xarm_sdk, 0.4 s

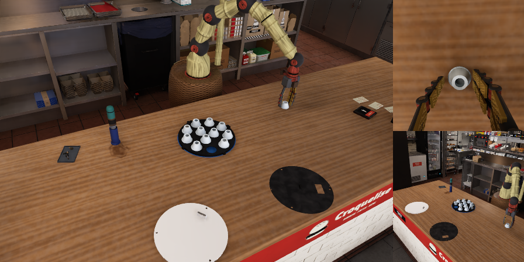R 554 334 32, -1 0 -100, -1 100 0, 64. Base. Camera 1677 -887 988, -70 38 -61, 46 89 3
arm.set_servo_cartesian([554.2, 333.9, 31.8, 179.9, -0.4, -179.6])
arm.set_gripper_position(410)
base.move(0.0, 0.0, 0.0)

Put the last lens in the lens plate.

arm.set_servo_cartesian([553.7, 334.4, 31.9, 180.0, -0.4, -179.6])
arm.set_gripper_position(134)
base.move(-0.1, 0.2, 0.0)
